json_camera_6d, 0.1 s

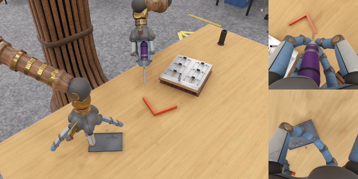R -192 206 979, -1 73 68, -42 -62 66, 12, tips 0 -16 162, 146 0 157, 0 16 162, -146 0 158. L 49 -134 1162, 8 99 15, -76 16 -63, 19, tips 0 20 177, 21 0 178, 1 -18 177, -17 0 178. Base. Camera 1630, 0 -74 -68
{"right": {"position": [-0.192, 0.206, 0.979], "rotation": [-0.906, 0.281, -0.316, -0.423, -0.619, 0.662], "gripper": 0.012, "thumb": [0.000, -0.016, 0.162], "index": [0.146, 0.000, 0.157], "middle": [0.000, 0.016, 0.162], "ring": [-0.146, 0.000, 0.158]}, "left": {"position": [0.049, -0.134, 1.162], "rotation": [0.644, 0.065, -0.762, -0.761, 0.156, -0.629], "gripper": 0.019, "thumb": [0.000, 0.020, 0.177], "index": [0.021, 0.000, 0.178], "middle": [0.001, -0.018, 0.177], "ring": [-0.017, 0.000, 0.178]}, "base": [0.000, 0.000, 0.000]}

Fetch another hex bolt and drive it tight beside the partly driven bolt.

{"right": {"position": [-0.196, 0.208, 0.974], "rotation": [-0.838, 0.363, -0.407, -0.545, -0.571, 0.614], "gripper": 0.012, "thumb": [0.000, -0.016, 0.162], "index": [0.146, 0.000, 0.157], "middle": [0.000, 0.016, 0.162], "ring": [-0.147, 0.000, 0.157]}, "left": {"position": [0.014, -0.102, 1.149], "rotation": [0.651, -0.024, -0.759, -0.755, 0.086, -0.650], "gripper": 0.004, "thumb": [0.003, 0.003, 0.167], "index": [-0.011, 0.002, 0.155], "middle": [0.003, 0.005, 0.161], "ring": [0.003, -0.001, 0.166]}, "base": [0.000, 0.000, 0.000]}
